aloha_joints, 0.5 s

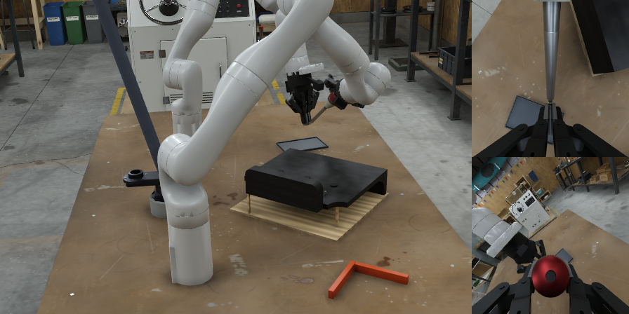R joints 23 46 -6 92 -90 54 -86, 508 192 241, -3 93 -36, 79 -20 -58, 37. L joints -53 36 -63 121 35 37 26, 430 320 130, 13 -20 -97, -84 -55 0, 2. Camera 100 -1606 814, 5 92 -38, 100 -7 -4
[-0.925, 0.626, -1.102, 2.115, 0.615, 0.651, 0.460, 0.03, 0.405, 0.796, -0.109, 1.598, -1.579, 0.943, -1.496, 0.43]

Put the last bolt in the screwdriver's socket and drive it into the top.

[-0.920, 0.619, -1.114, 2.103, 0.601, 0.667, 0.460, 0.01, 0.404, 0.795, -0.109, 1.598, -1.579, 0.944, -1.497, 0.32]
